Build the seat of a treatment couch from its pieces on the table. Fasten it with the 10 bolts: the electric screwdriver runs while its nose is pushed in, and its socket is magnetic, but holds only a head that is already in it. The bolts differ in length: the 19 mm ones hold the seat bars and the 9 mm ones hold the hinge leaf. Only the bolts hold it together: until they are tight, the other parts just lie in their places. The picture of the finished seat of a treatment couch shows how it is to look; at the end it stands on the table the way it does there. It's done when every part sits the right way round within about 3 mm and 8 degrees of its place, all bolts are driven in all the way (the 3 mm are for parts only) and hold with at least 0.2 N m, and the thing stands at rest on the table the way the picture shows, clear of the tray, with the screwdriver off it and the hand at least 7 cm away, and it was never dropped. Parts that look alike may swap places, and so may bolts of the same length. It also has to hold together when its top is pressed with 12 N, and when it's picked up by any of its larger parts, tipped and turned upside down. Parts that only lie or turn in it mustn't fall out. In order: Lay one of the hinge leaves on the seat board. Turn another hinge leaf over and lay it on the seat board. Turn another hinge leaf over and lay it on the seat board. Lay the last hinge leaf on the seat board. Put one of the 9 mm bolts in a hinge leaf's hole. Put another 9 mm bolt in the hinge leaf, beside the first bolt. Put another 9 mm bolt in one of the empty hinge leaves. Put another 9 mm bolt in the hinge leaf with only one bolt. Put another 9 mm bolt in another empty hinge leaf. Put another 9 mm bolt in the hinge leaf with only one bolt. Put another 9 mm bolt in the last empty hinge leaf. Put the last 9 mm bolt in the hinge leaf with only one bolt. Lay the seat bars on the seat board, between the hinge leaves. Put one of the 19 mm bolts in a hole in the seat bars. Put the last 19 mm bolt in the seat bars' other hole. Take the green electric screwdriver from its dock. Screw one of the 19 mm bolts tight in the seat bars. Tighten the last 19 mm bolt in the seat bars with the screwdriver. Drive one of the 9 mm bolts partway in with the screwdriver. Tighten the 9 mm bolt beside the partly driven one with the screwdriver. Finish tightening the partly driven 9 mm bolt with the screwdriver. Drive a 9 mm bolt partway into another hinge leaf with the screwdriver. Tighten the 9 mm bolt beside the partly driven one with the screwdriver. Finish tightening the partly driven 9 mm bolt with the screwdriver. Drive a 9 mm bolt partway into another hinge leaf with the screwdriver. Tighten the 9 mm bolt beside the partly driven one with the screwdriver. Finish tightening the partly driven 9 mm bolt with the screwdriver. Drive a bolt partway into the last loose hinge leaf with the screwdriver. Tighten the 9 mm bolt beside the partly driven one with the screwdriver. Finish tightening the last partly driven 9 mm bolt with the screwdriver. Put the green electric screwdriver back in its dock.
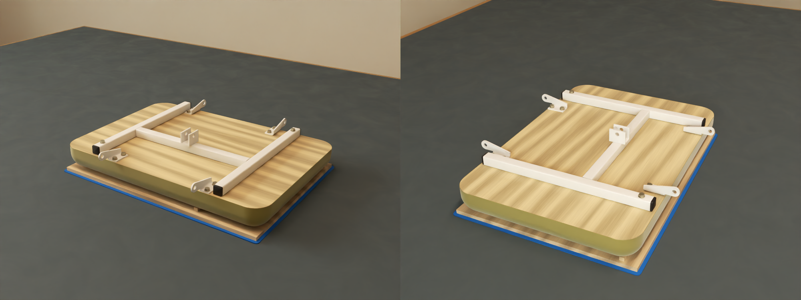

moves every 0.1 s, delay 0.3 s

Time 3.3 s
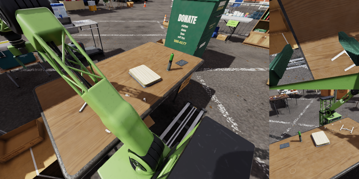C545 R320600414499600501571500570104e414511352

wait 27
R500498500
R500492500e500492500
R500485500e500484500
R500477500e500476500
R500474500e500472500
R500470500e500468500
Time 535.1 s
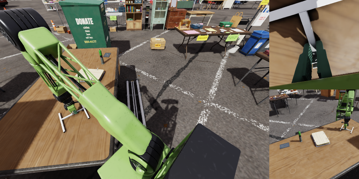C545 R370701375500600501561501421011e400528357

hold
hold
hold
hold
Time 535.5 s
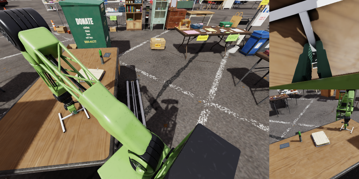C545 R370701375500600501561501421011e400528357

hold
hold
hold
hold
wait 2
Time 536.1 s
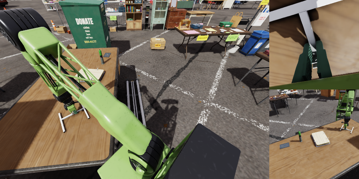C545 R369701375500600501561501421011e400528357

hold
hold
hold
hold
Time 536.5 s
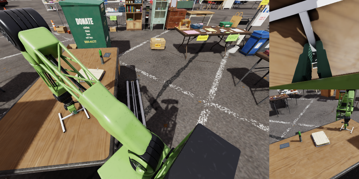C545 R369701375500600501561501421011e400528357

hold
hold
hold
hold
hold
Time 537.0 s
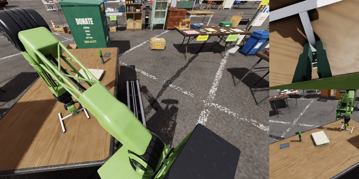C545 R370701375500600501561501421011e400528357

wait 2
R500498500
R500496500
R500491500
R500485500
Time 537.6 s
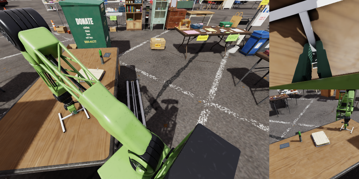C545 R370701375500600501561501421011e400528357

R500481502500498500500
R499480507500496500500
R498481515500492500500
R496484525500487500500
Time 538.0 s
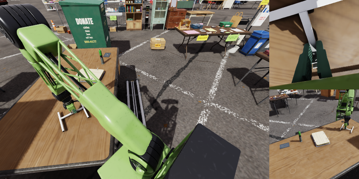C545 R369695375500600501562501421011e403524355

R495488535499482500500
R494492543499477500500
R494493548500475500500
R493494551501474500500
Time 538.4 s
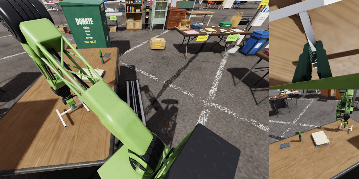C545 R368689385500600501576501434011e408521359

R494494552501474501500
R494493551500473501500
R494494550500473500500
R493495550501474500500
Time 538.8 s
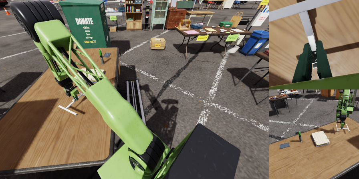C545 R366686407500600501595501468011e412524369

R493494549501474501500
R493494549500474501500
R493495549500473500500
R493495550501473500500
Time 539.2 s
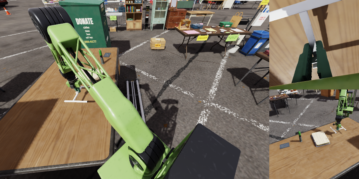C545 R363684429499600501600501508011e415530380

R493496550501474500500
R493498550500474500500
R493499550500473500500
R494499550501473501500
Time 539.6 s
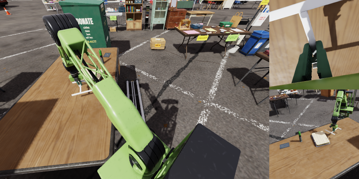C545 R360682450499600500589501546011e416538390

R494500550501474501500
R493500551501474500500
R493501551501473500500
R493501549501474500500
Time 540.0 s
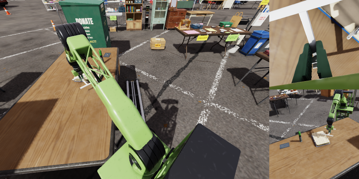C545 R357681472499600499563501578011e417550401

R494502547501476501500
R494504541500478501500
R496505532500483500500
R498506521501489500500
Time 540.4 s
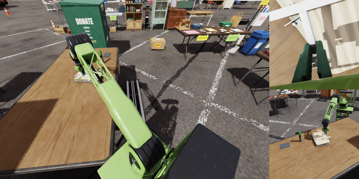C545 R354682493499600499529501596011e417567412

R498505511501494500500
R499504505
hold
hold
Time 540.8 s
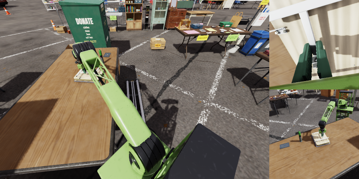C545 R352684504499600499510501599011e417578417

hold
hold
hold
hold
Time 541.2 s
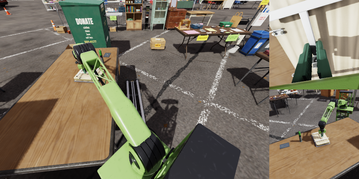C545 R352685504499600499510501599011e417579418

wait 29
R500500500
R500502500
R500505501
R500507501
R500507500
R500507500
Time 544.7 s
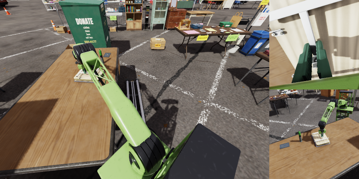C545 R352686504499600499510501599011e417580418

R500506500
R500505500
R500504500
R500504500
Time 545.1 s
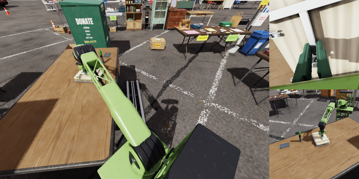C545 R352689504499600499510501599011e416582418

R500503500
R500501500
R500502500
hold
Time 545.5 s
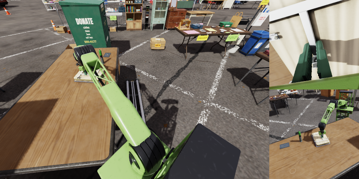C545 R352691504499600499510501599011e416583419

R500502500
hold
hold
hold
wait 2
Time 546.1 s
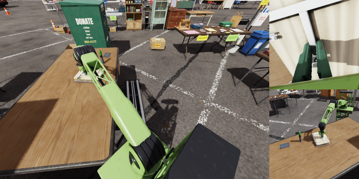C545 R352691504499600499510501599011e416583419

hold
hold
hold
R500500500
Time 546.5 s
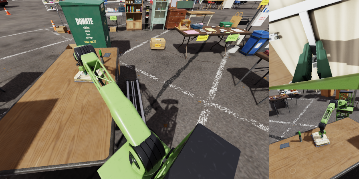C545 R352691504499600499510501599011e416583419

hold
hold
R500500500500500500514
R500500500500500500505
